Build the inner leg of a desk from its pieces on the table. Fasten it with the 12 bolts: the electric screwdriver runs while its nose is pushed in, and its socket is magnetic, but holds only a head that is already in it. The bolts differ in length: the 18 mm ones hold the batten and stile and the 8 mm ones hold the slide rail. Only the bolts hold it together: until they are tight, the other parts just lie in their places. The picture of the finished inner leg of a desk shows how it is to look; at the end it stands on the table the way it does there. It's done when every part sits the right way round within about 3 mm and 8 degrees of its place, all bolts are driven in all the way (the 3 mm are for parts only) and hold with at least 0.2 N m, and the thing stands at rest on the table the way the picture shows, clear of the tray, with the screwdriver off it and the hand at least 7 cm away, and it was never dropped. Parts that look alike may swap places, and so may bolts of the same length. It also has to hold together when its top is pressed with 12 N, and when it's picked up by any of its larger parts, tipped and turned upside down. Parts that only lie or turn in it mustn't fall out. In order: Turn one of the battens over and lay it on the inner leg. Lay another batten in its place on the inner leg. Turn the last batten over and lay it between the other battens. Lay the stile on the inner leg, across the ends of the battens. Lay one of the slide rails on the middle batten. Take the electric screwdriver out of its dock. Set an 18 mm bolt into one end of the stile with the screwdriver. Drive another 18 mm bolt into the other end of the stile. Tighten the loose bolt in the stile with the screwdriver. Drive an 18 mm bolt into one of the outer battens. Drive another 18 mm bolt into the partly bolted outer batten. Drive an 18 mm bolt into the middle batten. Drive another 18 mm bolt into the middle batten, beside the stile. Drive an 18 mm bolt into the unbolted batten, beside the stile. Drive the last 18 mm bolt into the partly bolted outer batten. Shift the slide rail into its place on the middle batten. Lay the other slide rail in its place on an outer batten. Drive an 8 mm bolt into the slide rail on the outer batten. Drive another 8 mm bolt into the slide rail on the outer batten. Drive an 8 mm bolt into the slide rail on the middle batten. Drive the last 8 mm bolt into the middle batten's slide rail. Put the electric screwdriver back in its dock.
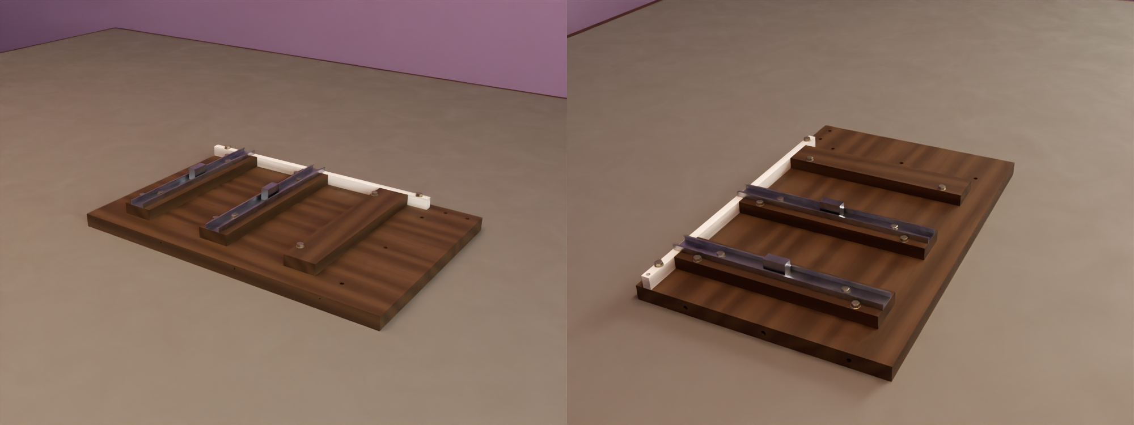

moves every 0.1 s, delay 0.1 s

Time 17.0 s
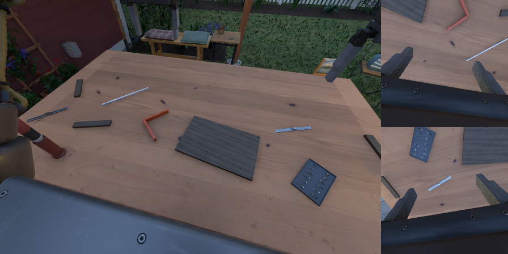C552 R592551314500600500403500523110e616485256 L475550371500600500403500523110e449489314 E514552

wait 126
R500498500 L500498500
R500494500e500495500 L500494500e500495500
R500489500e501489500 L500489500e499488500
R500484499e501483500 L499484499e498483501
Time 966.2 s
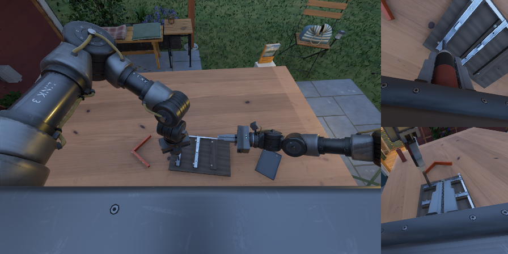C560 R532653317404522515516500599002e639593281 L486659303499600501594500535031e441558328 E500560

hold
hold
hold
hold
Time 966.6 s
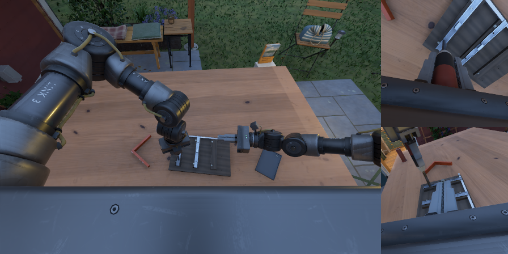C560 R532653317404522515516500599002e639593281 L486659303499600501594500535031e441558328 E500560

hold
hold
hold
hold
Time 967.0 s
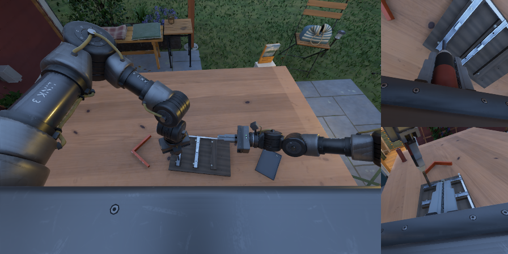C560 R532653317404522515516500599002e639593281 L486659303499600501594500535031e441558328 E500560

hold
hold
hold
hold
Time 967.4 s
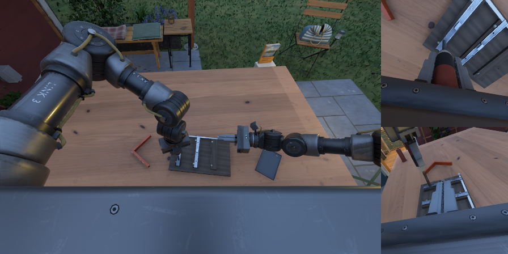C560 R532653317404522515516500599002e639593281 L486659303499600501594500535031e441558328 E500560

hold
hold
hold
hold
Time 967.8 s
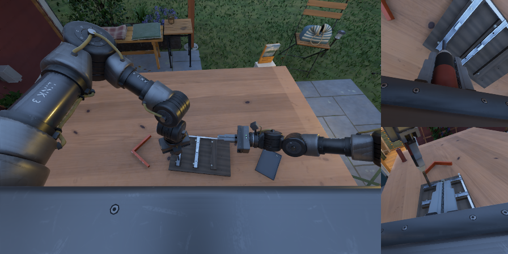C560 R532653317404522515516500599002e639593281 L486659303499600501594500535031e441558328 E500560

hold
hold
hold
hold
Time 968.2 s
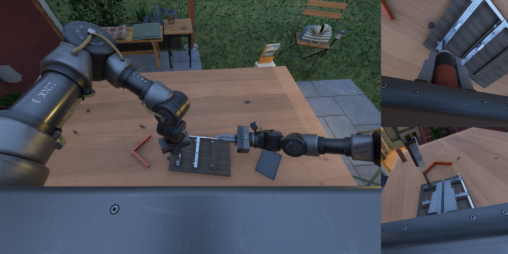C560 R532653317404522515516500599002e639593281 L486659303499600501594500535031e441558328 E500560

hold
hold
hold
hold
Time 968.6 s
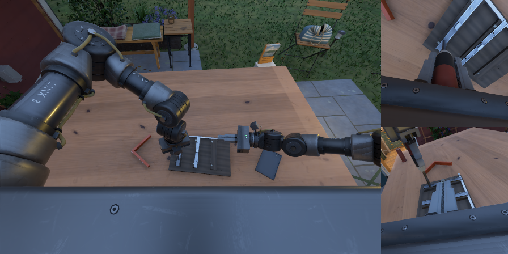C560 R532653317404522515516500599002e639593281 L486659303499600501594500535031e441558328 E500560

hold
hold
hold
hold
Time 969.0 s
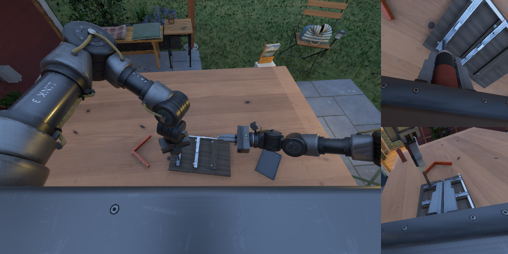C560 R532653317404522515516500599002e639593281 L486659303499600501594500535031e441558328 E500560

hold
hold
hold
hold
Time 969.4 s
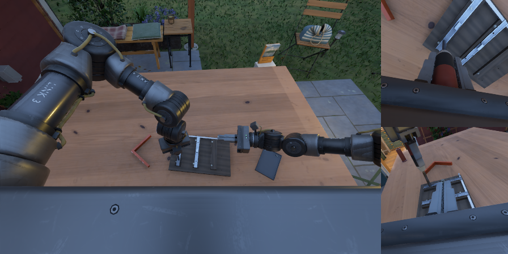C560 R532653317404522515516500599002e639593281 L486659303499600501594500535031e441558328 E500560

hold
hold
hold
hold
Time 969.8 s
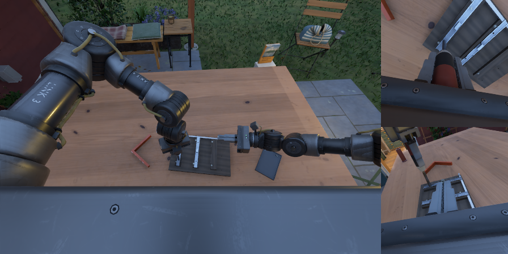C560 R532653317404522515516500599002e639593281 L486659303499600501594500535031e441558328 E500560

hold
hold
hold
hold
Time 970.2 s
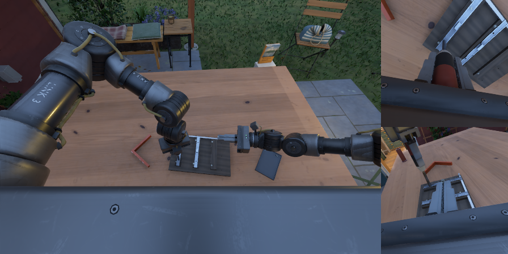C560 R532653317404522515516500599002e639593281 L486659303499600501594500535031e441558328 E500560

hold
hold
hold
hold
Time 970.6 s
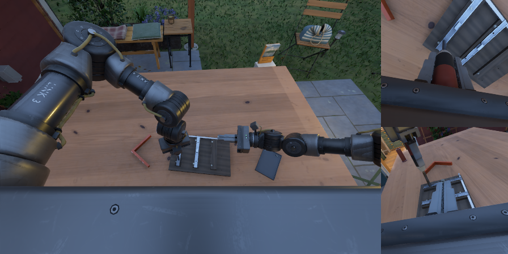C560 R532653317404522515516500599002e639593281 L486659303499600501594500535031e441558328 E500560

hold
hold
hold
hold
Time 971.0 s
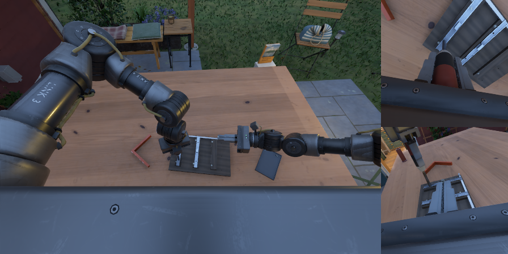C560 R532653317404522515516500599002e639593281 L486659303499600501594500535031e441558328 E500560

hold
hold
hold
hold
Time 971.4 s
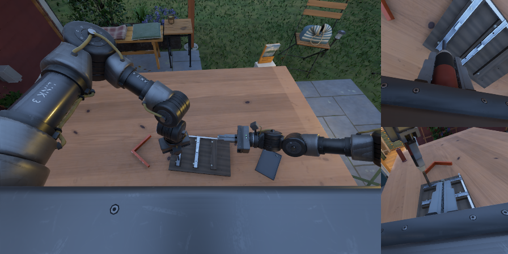C560 R532653317404522515516500599002e639593281 L486659303499600501594500535031e441558328 E500560

hold
hold
hold
hold
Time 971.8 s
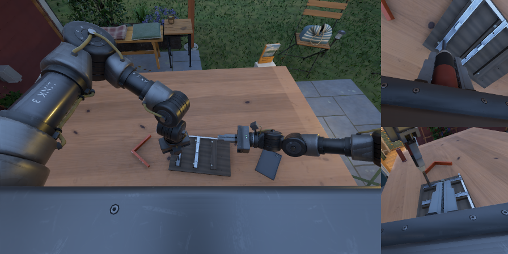C560 R532653317404522515516500599002e639593281 L486659303499600501594500535031e441558328 E500560

hold
hold
hold
hold
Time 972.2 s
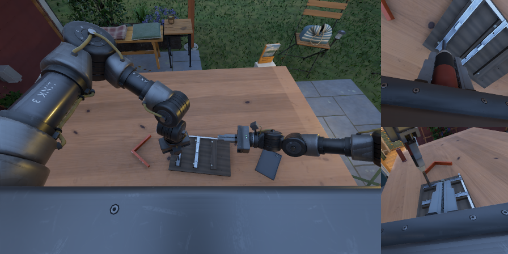C560 R532653317404522515516500599002e639593281 L486659303499600501594500535031e441558328 E500560

hold
hold
hold
hold
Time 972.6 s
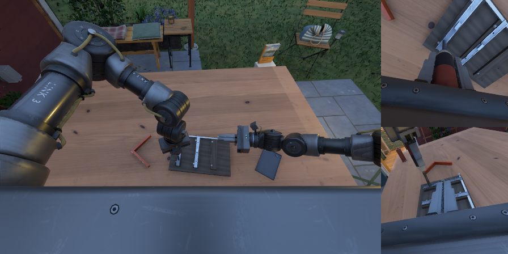C560 R532653317404522515516500599002e639593281 L486659303499600501594500535031e441558328 E500560

hold
hold
hold
hold
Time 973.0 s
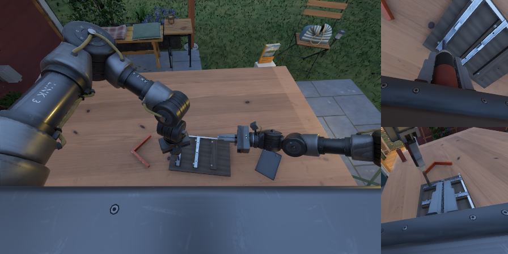C560 R532653317404522515516500599002e639593281 L486659303499600501594500535031e441558328 E500560

hold
hold
hold
hold
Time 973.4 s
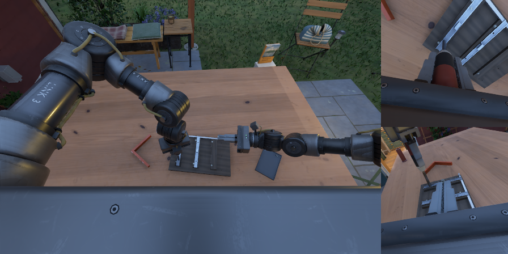C560 R532653317404522515516500599002e639593281 L486659303499600501594500535031e441558328 E500560

hold
L500503502497500500500
L500502509490500501500e491498500
L501501515484500501500
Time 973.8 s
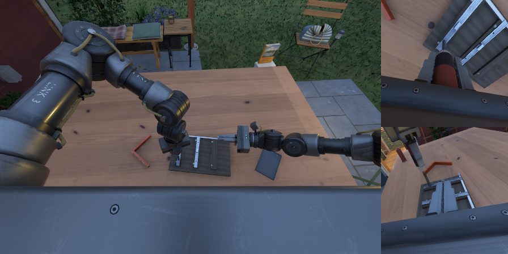C560 R532653317404522515516500599002e639593281 L486659304499600500594501535031e441558328 E500560

L501503518481500501500
R499501500 L501507517482500502500
L501508517482500502500
L501505514485500502500
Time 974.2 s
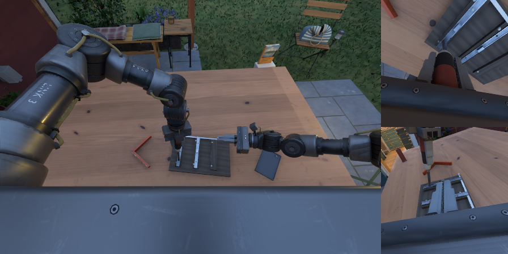C560 R532654317404522515516500599002e638594281 L487661311497596472594512533031e438560328 E500560

L500494507493500501500
R499500500 L500485501
R495502500 L499481500
R489505500 L500482501501500500500
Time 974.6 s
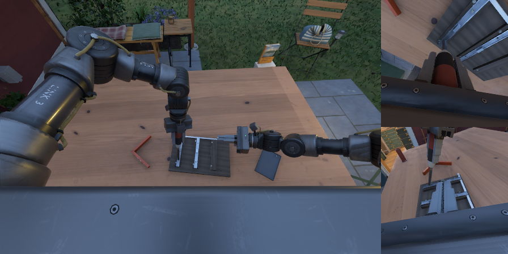C560 R532654317404521515516500599002e638594281 L487659315496591459593518531031e441560327 E500560

R481509503 L505476503504500500500
R473512505 L510468507509500499500
R467515506 L517464511517500498500
R462517507e472524517 L522463514523500498500e509461497
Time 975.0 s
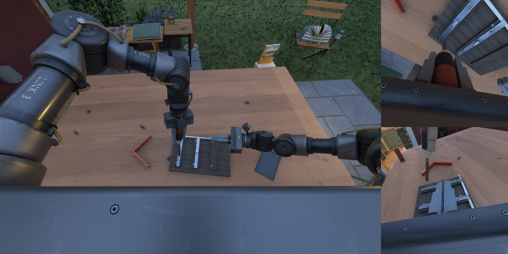C560 R524658319403521515516500599002e632599284 L489648316496594466594515532031e439552328 E500560

R461517507 L523465513524500498500
R463517507 L520473511520500498500
R467515507 L512490507511500499500
R471514506500501500500 L503505502
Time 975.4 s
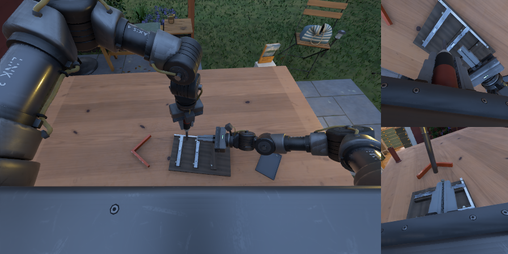C560 R508664322403521515515500599002e619607291 L498633322499600498594501535031e444536327 E500560

R480510504
R488506502 L499502500
hold
hold
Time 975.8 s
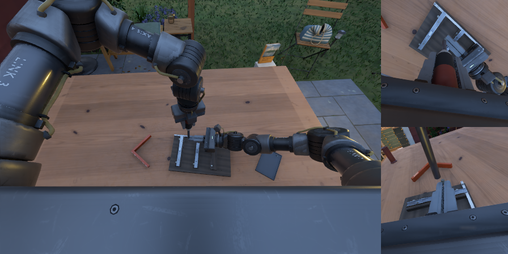C560 R499668324404521516516500599002e611612292 L499634323499600501594500535031e446536326 E500560

hold
hold
L499499500
hold
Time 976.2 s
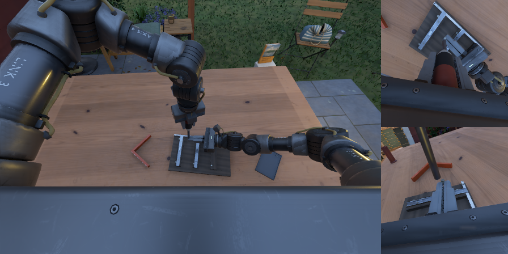C560 R498668324404521516516500599002e611612293 L499634323499600501594500535031e446537327 E500560

hold
hold
hold
hold
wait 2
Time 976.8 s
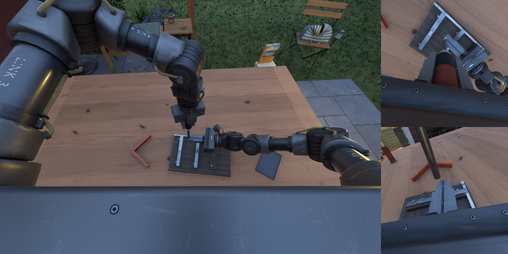C560 R498668324404521516516500599002e611612293 L499634323499600501594500535031e446537326 E500560

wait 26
L500501502
L500502505
L500504504
L500504502
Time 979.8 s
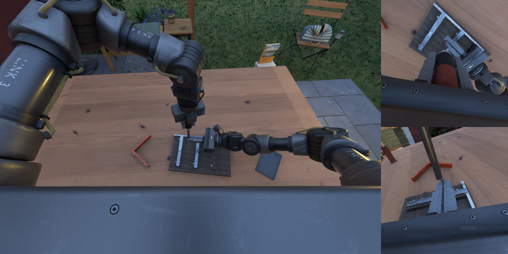C560 R498668324404521516516500599002e611612293 L499635324499600501594501535031e446537327 E500560

L500504500
R500499499 L500504500
L500505500
L499505500
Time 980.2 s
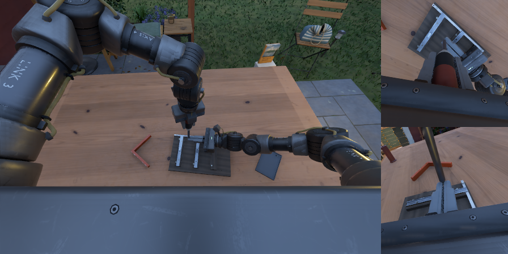C560 R499669323404522516516500599002e611612293 L499637324499600501594500535031e446539327 E500560

L499504500
R499497500
hold
hold
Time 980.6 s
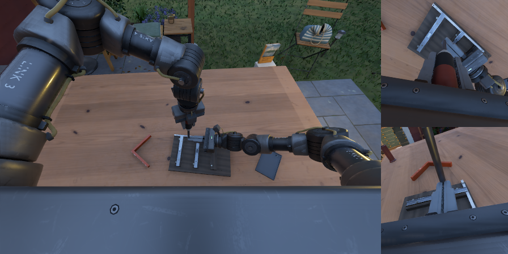C560 R499669323404522516517500599002e611612293 L499638324499600500594501535031e446539327 E500560

hold
hold
L500499500
L500496500
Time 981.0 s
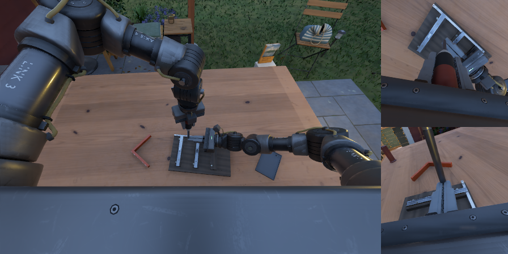C560 R498669324404522516516500599002e611612293 L499638324499600500594501535031e446539327 E500560

L500497499
L500498499
hold
hold
